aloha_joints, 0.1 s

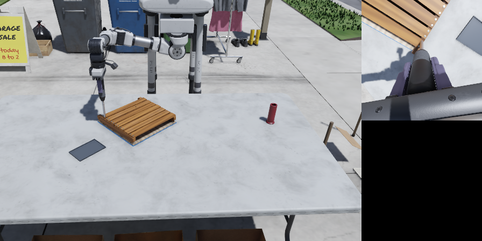R joints 89 103 -81 84 -78 100 -90, 634 -401 986, 0 0 -100, 100 -4 0, 34. Torso joints 570. Base. Camera 2082 -106 1727, -84 7 -54, 6 100 2
[1.545, 1.804, -1.416, 1.458, -1.355, 1.749, -1.579, 0.31, 0.570, 0.000, 0.000, 0.000]

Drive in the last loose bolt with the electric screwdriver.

[1.545, 1.796, -1.423, 1.461, -1.361, 1.742, -1.578, 0.19, 0.570, 0.000, 0.000, 0.000]
